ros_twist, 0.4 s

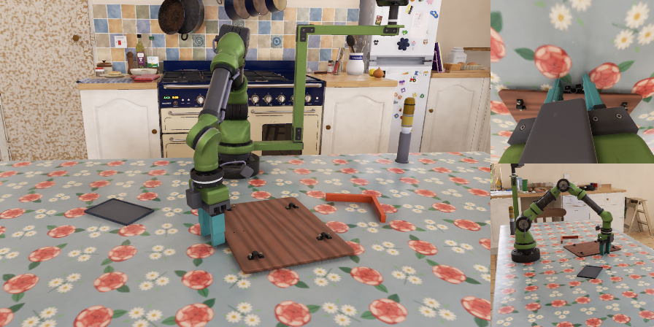R 470 -79 16, -3 6 -100, -89 -45 0, 41. Camera 1259 -83 433, -95 9 -31, 9 100 1

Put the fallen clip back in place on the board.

twist: {linear: {x: 0.000, y: 0.000, z: -0.008}, angular: {x: 0.00, y: 0.00, z: 0.00}}
gripper: {position: 0.041}
